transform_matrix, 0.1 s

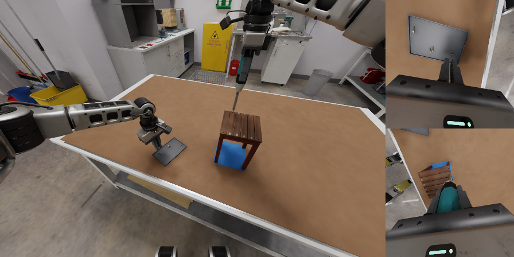R 558 -169 358, 0 -1 -100, 96 -27 0, 34. L 492 160 59, -3 -5 -100, -77 63 -1, 6. Base. Head 0 44. Camera 122 0 529, 72 0 -70, 0 -100 0
right matrix: 0.274 0.962 0.000 0.558 0.962 -0.274 -0.008 -0.169 -0.008 0.002 -1.000 0.358; gripper: 0.034
left matrix: -0.632 -0.775 -0.027 0.492 -0.773 0.632 -0.049 0.160 0.055 -0.011 -0.998 0.059; gripper: 0.006
base: 0.000 0.000 0.000
head: -0.001 0.770

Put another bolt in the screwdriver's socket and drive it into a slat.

right matrix: 0.273 0.962 0.001 0.557 0.962 -0.273 -0.008 -0.168 -0.007 0.003 -1.000 0.360; gripper: 0.001
left matrix: -0.639 -0.769 -0.001 0.491 -0.769 0.639 -0.006 0.167 0.005 -0.003 -1.000 0.044; gripper: 0.008
